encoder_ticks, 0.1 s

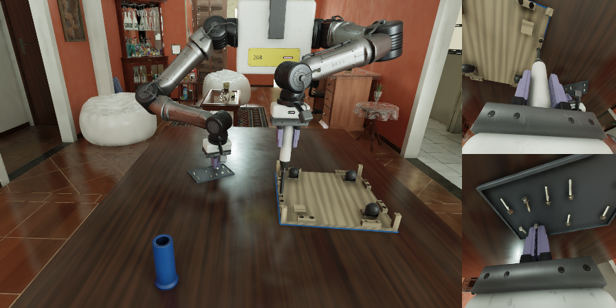R joints 29 46 -65 115 -127 96 37, 327 -227 19, -20 -10 -97, 41 -91 0, 2. L joints 88 10 -104 78 90 -74 -111, 564 -13 199, 3 -1 -100, 1 -100 1, 30. Torso joints 377. Base. Camera 1295 -159 466, -92 -1 -39, -1 100 1
2381,2569,1303,3353,600,3141,2470,2,3049,2161,861,2934,3070,1202,782,30,377,0,0,2048

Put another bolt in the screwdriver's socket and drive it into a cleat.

2380,2568,1302,3351,599,3140,2470,0,3048,2161,861,2931,3070,1201,779,1,377,0,0,2048
